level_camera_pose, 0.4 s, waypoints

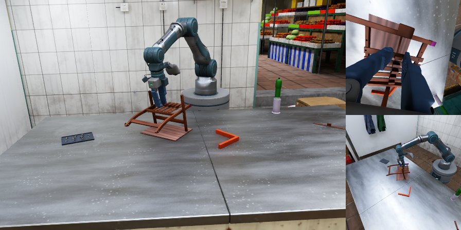R -62 391 1356, 12 98 17, 52 -21 83, 26. Base. Camera 534, -1 32 95, 100 3 0
R485598589512598517552479583026 B500500500

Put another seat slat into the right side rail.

R485594589513598517552479583026
